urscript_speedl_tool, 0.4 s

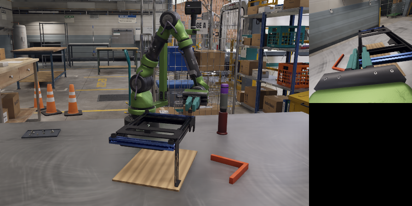R 133 255 1051, -30 17 -94, -95 0 31, 15. Camera 431, 0 22 97, 100 0 0

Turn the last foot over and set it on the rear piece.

speedl(in_tool([-0.011, -0.002, 0.000, 0.00, 0.00, 0.01]), a=5)
rq_move(254)
